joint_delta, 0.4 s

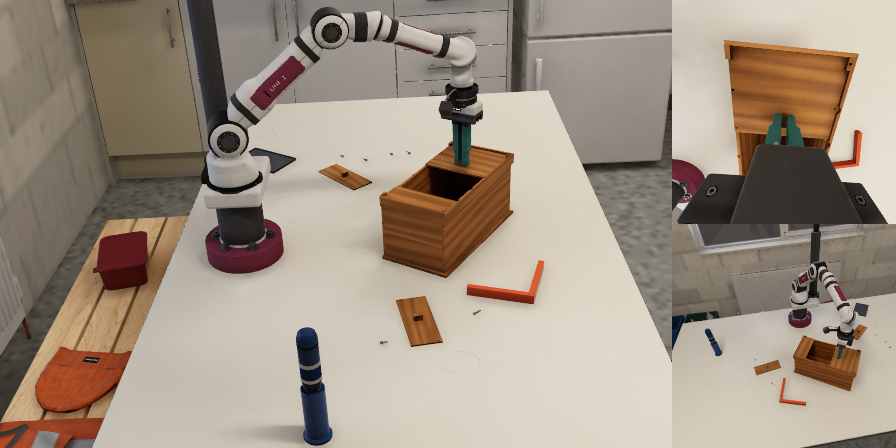R joints -11 44 70 -23 79 -68, 486 97 159, 0 0 -100, 84 -54 0, 7. Camera 363 -1603 975, -8 87 -49, 100 5 -8

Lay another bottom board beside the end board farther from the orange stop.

R500500500500497501515
